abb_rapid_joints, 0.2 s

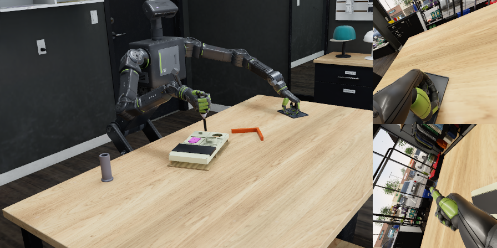R joints 37 42 -18 93 16 -40 140, 685 -359 260, 87 49 7, 48 -80 -35, 0, tips 66 95 80, 22 37 74, 5 32 70, -11 31 69, -28 42 74. L joints 74 36 -90 54 68 -38 51, 692 286 -1, 6 -25 -97, -96 -29 1, 0, tips 18 -39 106, 19 -52 108, 6 -44 67, -9 -41 60, -21 -40 54. Torso joints 338. Base. Camera 1712 -1724 731, -62 71 -32, 76 64 -6
T_ROB_R: MoveAbsJ [36.6,42.1,-17.5,92.8,16.0,-40.4,139.7], vmax, fine, tool0;
T_ROB_R: g_MoveTo 0.0;
T_ROB_R: Set_thumb [65.8,95.1,79.7];
T_ROB_R: Set_index [21.8,36.9,74.1];
T_ROB_R: Set_middle [4.7,32.3,70.0];
T_ROB_R: Set_ring [-10.8,31.3,68.8];
T_ROB_R: Set_little [-28.4,42.3,74.2];
T_ROB_L: MoveAbsJ [74.5,36.1,-90.5,54.1,68.4,-38.2,50.6], vmax, fine, tool0;
T_ROB_L: g_MoveTo 0.0;
T_ROB_L: Set_thumb [17.6,-39.0,105.8];
T_ROB_L: Set_index [19.1,-52.2,107.6];
T_ROB_L: Set_middle [6.5,-44.3,67.5];
T_ROB_L: Set_ring [-9.5,-40.8,60.4];
T_ROB_L: Set_little [-21.2,-40.3,54.4];
Set_torso [338.2];
Set_base [0.0,0.0,0.0];

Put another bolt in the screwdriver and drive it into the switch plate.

T_ROB_R: MoveAbsJ [36.7,42.2,-17.6,92.9,16.2,-40.7,139.6], vmax, fine, tool0;
T_ROB_R: Set_thumb [64.0,95.6,79.5];
T_ROB_R: Set_index [21.8,38.5,68.5];
T_ROB_R: Set_middle [4.7,36.3,64.1];
T_ROB_R: Set_ring [-10.9,32.6,64.2];
T_ROB_R: Set_little [-28.6,42.8,73.5];
T_ROB_L: MoveAbsJ [76.0,36.7,-92.2,55.4,69.0,-38.3,51.6], vmax, fine, tool0;
T_ROB_L: Set_thumb [17.7,-40.9,104.8];
T_ROB_L: Set_index [19.2,-49.7,106.6];
T_ROB_L: Set_middle [6.5,-44.4,67.3];
T_ROB_L: Set_ring [-10.5,-41.7,59.6];
T_ROB_L: Set_little [-21.2,-40.3,54.7];
